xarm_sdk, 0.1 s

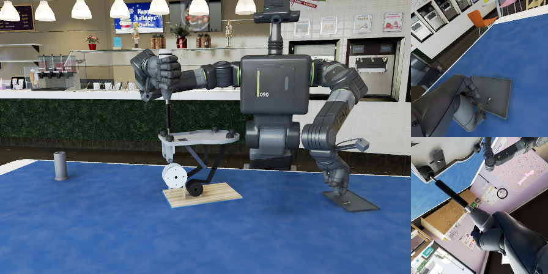R 681 -308 365, 100 2 -8, -3 99 -12, 0, tips 36 63 103, 20 35 71, 5 34 71, -9 30 66, -21 28 66. L 537 187 22, 6 13 -99, 89 -46 -1, 3, tips 17 -34 106, 18 -60 108, 7 -44 74, -10 -40 66, -21 -39 59. Base. Camera 1491 -43 381, -97 -17 -20, -18 98 -1
right.set_servo_cartesian([681.2, -308.1, 364.8, -123.1, 81.6, -121.7])
right.set_gripper_position(0)
right.move_thumb(35.6, 63.1, 102.8)
right.move_index(19.6, 35.4, 71.3)
right.move_middle(5.4, 33.9, 71.0)
right.move_ring(-9.0, 29.7, 66.2)
right.move_little(-21.4, 28.2, 65.7)
left.set_servo_cartesian([537.1, 186.7, 21.9, -179.6, -8.1, 62.5])
left.set_gripper_position(23)
left.move_thumb(17.1, -34.2, 106.2)
left.move_index(18.0, -60.0, 108.1)
left.move_middle(6.6, -43.6, 74.4)
left.move_ring(-9.8, -40.0, 66.2)
left.move_little(-20.9, -39.4, 59.3)
base.move(0.0, 0.0, 0.0)

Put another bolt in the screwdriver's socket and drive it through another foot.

right.set_servo_cartesian([680.9, -306.1, 362.6, -125.3, 81.4, -123.9])
right.move_thumb(34.3, 65.4, 101.7)
right.move_index(21.4, 45.5, 54.3)
right.move_middle(4.9, 42.9, 57.0)
right.move_ring(-10.8, 43.7, 55.0)
right.move_little(-22.2, 40.4, 46.2)
left.set_servo_cartesian([536.9, 186.9, 22.0, -179.7, -8.1, 62.5])
left.move_thumb(17.1, -33.7, 106.2)
left.move_index(17.8, -60.1, 108.0)
left.move_middle(6.6, -43.7, 74.6)
left.move_ring(-9.9, -40.0, 66.3)
left.move_little(-20.7, -39.4, 59.3)
